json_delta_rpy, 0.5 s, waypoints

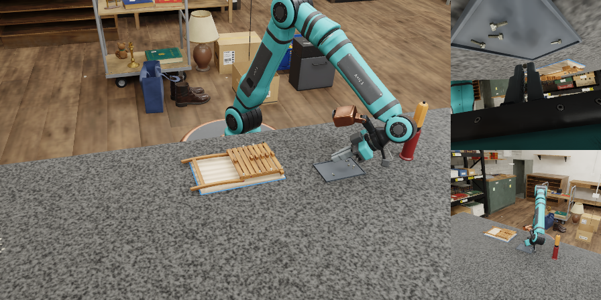R 656 -33 41, -56 -53 -64, 69 -73 0, 6. Base. Camera 1378 -928 855, -69 43 -58, 53 85 0

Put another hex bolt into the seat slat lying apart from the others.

{"arm": {"position": {"x": -88.6, "y": -91.6, "z": 45.6}, "rotation": {"roll": 18.2, "pitch": -18.7, "yaw": -23.1}, "grip": 0.00}}
